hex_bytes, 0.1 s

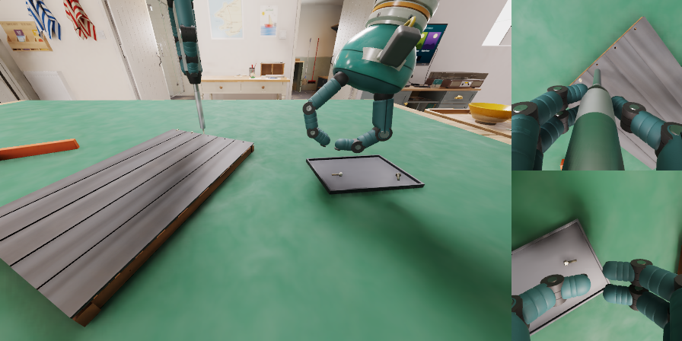R 114 113 242, -30 95 -9, -92 -26 29, 10, tips 0 -14 129, 12 13 130, -12 13 131. L -115 8 361, -1 100 1, 36 1 -93, 19, tips 0 20 145, 12 -16 147, -12 -15 146. Base. Camera 161, 0 54 84, 100 0 0

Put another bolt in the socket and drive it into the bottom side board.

80C7EA7EA8447C367DEBB800800800800800800800800800800800800800800800F82800800800800800800800800800800800800
